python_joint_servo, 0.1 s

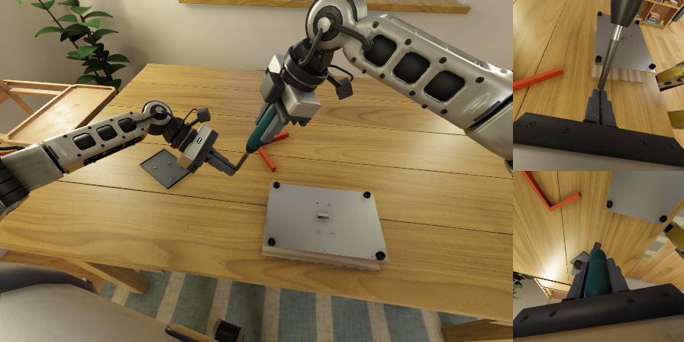R joints 81 6 -73 81 -93 80 126, 448 115 252, -2 42 -91, -81 -54 -23, 31. L joints 34 55 -47 88 -67 65 -79, 442 199 101, 5 -78 -62, -100 -6 0, 1. Torso joints 425. Base. Head 18 50. Camera 114 24 533, 61 20 -77, 31 -95 0
right.servo_j([1.413, 0.102, -1.281, 1.407, -1.623, 1.401, 2.193])
right.gripper.move(0.031)
left.servo_j([0.596, 0.961, -0.815, 1.537, -1.174, 1.135, -1.381])
left.gripper.move(0.001)
torso.move(0.425)
base.move(0.000, 0.000, 0.000)
head.move(0.312, 0.873)

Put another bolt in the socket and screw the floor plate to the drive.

right.servo_j([1.410, 0.104, -1.276, 1.415, -1.628, 1.405, 2.592])
right.gripper.move(0.021)
left.servo_j([0.595, 0.961, -0.815, 1.538, -1.174, 1.135, -1.381])
left.gripper.move(0.000)
head.move(0.311, 0.872)
